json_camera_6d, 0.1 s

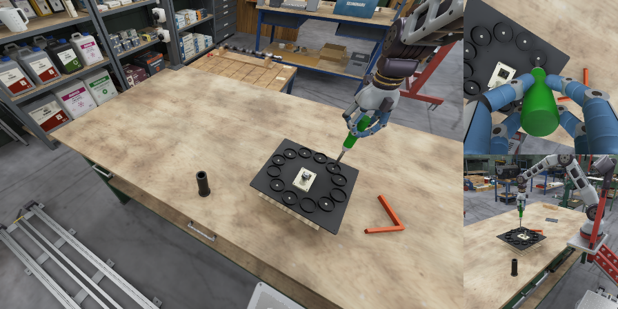R 386 -74 599, 4 67 74, 100 2 -7, 11, tips 21 -14 144, 18 13 145, -18 4 141, -18 -5 142. Base. Head 30 48. Camera 684, 0 -67 -74
{"arm": {"position": [0.386, -0.074, 0.599], "rotation": [0.059, -0.741, 0.669, 0.997, 0.016, -0.071], "gripper": 0.011, "thumb": [0.021, -0.014, 0.144], "index": [0.018, 0.013, 0.145], "middle": [-0.018, 0.004, 0.141], "ring": [-0.018, -0.005, 0.142]}, "base": [0.000, 0.000, 0.000], "head": [0.518, 0.838]}

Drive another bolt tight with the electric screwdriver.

{"arm": {"position": [0.373, -0.066, 0.576], "rotation": [0.059, -0.705, 0.707, 0.998, 0.018, -0.065], "gripper": 0.000, "thumb": [0.018, 0.012, 0.129], "index": [0.018, -0.026, 0.118], "middle": [-0.018, -0.025, 0.120], "ring": [-0.018, 0.025, 0.119]}, "base": [0.000, 0.000, 0.000], "head": [0.518, 0.838]}
